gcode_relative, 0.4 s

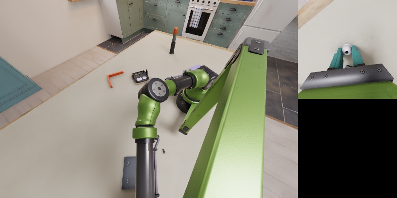R -38 537 776, 0 0 -100, 33 95 0, 29. Camera 21 439 1297, 33 -49 -81, -83 -56 0

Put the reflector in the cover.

G91 G1 X5.7 Y-7.7 Z18.7 A0.0 B0.0 C0.2 S25.8
